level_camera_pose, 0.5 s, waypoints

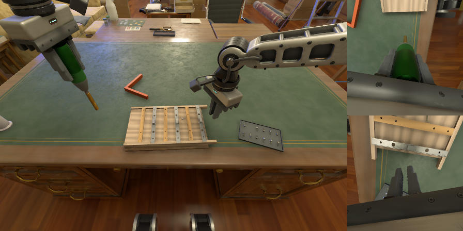R 138 372 322, 0 100 0, -42 0 91, 10. L -246 199 311, 1 100 0, -21 0 -98, 38. Base. Head 0 50. Camera 460, 0 77 64, 100 0 0
R535593330500600500458500591010 L438550328501600500479500402038 B500500500 E500500

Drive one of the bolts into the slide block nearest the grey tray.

R513593335499600500490500599010 L429549326501600500479500402000
